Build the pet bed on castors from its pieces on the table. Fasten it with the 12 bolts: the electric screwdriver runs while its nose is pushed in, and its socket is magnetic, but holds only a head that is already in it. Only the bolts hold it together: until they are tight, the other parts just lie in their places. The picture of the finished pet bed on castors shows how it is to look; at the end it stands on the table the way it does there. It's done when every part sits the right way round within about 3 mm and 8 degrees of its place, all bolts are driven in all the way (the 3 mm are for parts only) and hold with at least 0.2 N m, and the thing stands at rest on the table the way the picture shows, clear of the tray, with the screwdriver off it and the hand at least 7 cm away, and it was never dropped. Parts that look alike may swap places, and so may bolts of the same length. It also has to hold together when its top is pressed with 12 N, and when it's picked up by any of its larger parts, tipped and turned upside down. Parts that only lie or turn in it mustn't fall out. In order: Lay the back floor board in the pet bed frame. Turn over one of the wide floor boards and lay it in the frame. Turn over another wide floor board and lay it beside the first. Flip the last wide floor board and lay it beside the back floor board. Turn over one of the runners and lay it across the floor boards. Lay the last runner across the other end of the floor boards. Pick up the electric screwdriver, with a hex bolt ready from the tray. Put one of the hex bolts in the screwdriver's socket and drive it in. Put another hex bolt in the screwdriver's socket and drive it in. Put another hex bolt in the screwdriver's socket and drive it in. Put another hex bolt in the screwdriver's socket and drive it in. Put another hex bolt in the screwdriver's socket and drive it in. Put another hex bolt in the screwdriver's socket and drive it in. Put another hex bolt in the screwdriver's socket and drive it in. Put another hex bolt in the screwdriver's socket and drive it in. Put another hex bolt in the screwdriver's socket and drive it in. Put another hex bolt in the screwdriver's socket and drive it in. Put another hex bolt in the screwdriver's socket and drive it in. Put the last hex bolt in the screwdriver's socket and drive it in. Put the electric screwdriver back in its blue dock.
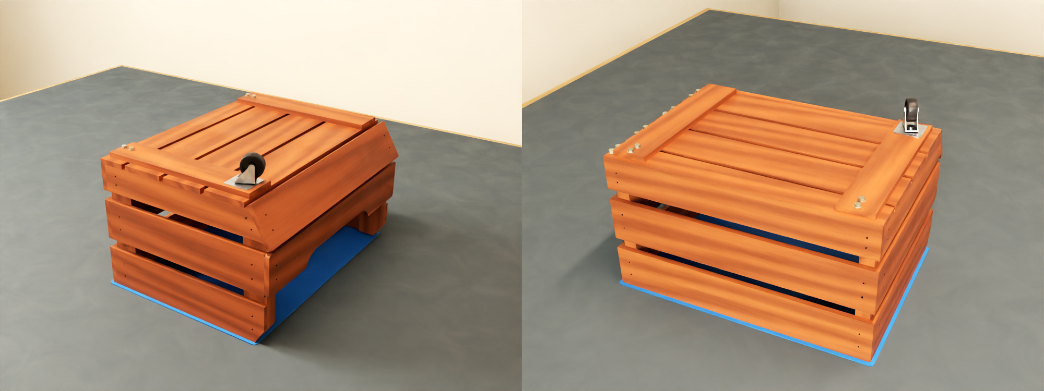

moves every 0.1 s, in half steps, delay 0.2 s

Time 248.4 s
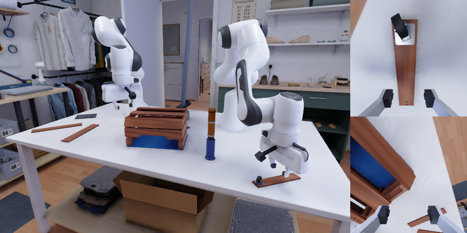C517 R430565500500600500419500441062e393465602 L595607422499600500472500596049e576478507

R407538524500532502500
R412536539498532502500
R419534553498530500500
R426536565500528500500
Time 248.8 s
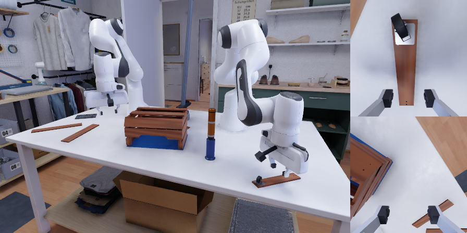C517 R410573505500600500407500462062e390464606 L595607422499600500472500596049e576478507

R434536572500526500500
R441532578500522500500
R443530582500520500500e528478534
R447530585500520500500
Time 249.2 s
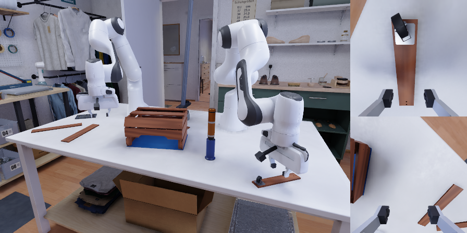C517 R395581520500600500402500481062e391460614 L595607422499600500472500596049e576478507

R451528589500520500500
R455528591502520500500
R457530591502518502500
R459530591500516502500
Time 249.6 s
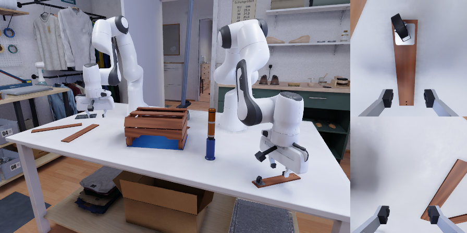C517 R384587538500600500400500496062e398456621 L595607422499600500472500596049e576478507

R461528590500516500500
R462528592502516500500
R462528594502516500500
R464528594500514500500
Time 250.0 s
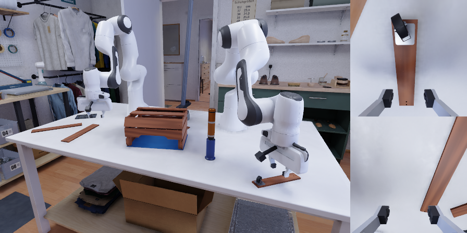C517 R376593558500600500400500508062e403454625 L595607422499600500472500596049e576478507

R464528594500514500500
R465526588502514500500
R471524576502512500500
R476524566500510502500e475506510
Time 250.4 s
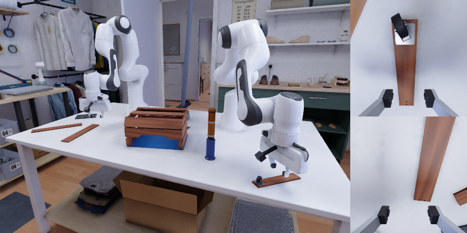C517 R368599578500600500402501518062e401454628 L595607422499600500472500596049e576478507

R481524551500508502500
R486522537502506500500
R493514520
R496506508
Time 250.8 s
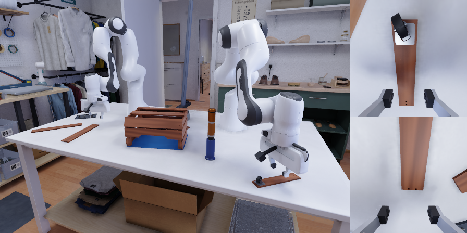C517 R364604589500600500403500524062e394456631 L595607422499600500472500596049e576478507

hold
hold
hold
hold
hold
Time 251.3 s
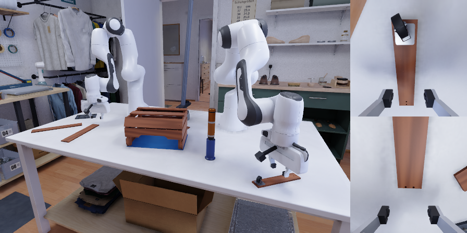C517 R363605590500600500403500524062e393457631 L595607422499600500472500596049e576478507

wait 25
R498498494
R495494484
R490496465
R484498441
R482504427
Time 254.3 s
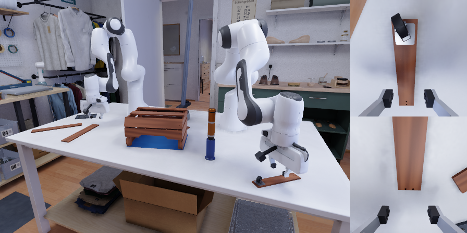C517 R362604586500600500403500524062e392457630 L595607422499600500472500596049e576478507

R479508425
R482510439
R487510459
R495508480
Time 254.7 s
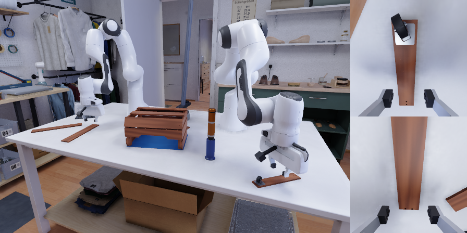C517 R358605572500600501403500524062e384461627 L595607422499600500472500596049e576478507

hold
R500500498
hold
hold
